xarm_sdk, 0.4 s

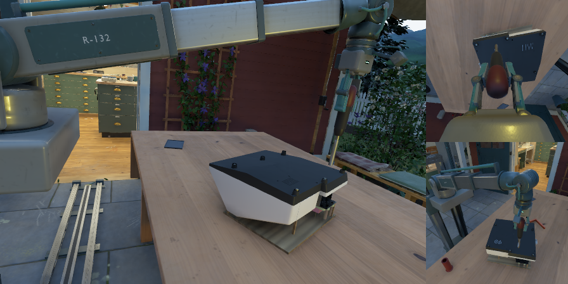R 814 -81 1114, -1 1 -100, -96 -27 0, 33. Base. Camera 261 -583 1163, 35 90 -26, 94 -33 10
arm.set_servo_cartesian([814.1, -80.6, 1113.9, 179.9, 0.7, -74.4])
arm.set_gripper_position(296)
base.move(0.0, 0.0, 0.0)

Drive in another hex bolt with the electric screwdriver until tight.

arm.set_servo_cartesian([775.3, -93.7, 1118.3, 179.7, 0.7, -74.4])
arm.set_gripper_position(136)
